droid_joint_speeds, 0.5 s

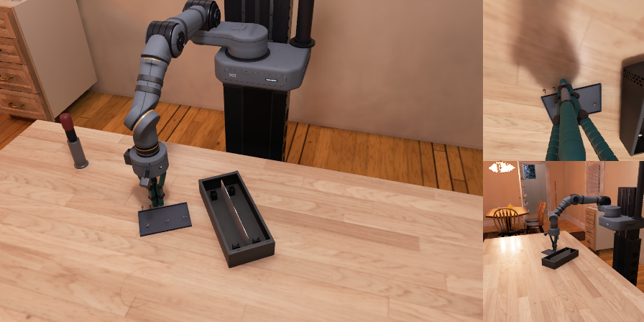R joints 89 -90 75 59 -15 54 107, 542 -154 14, 0 -1 -100, -87 50 0, 5. Torso joints 787. Base. Camera 1294 323 886, -74 -21 -64, -27 96 -1

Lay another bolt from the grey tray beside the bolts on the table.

[0.00, 0.00, 0.00, 0.00, 0.00, 0.00, 0.00, 0.84, 0.000, 0.000, 0.000, 0.000]
